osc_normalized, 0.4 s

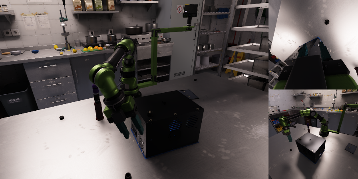R 508 -204 174, 19 34 -92, -49 -78 -39, 44. Camera 886 -369 524, -83 38 -42, 43 90 -3

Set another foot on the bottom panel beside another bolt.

[0.102, -0.143, -0.337, -0.463, -0.260, 0.444, 0.06]
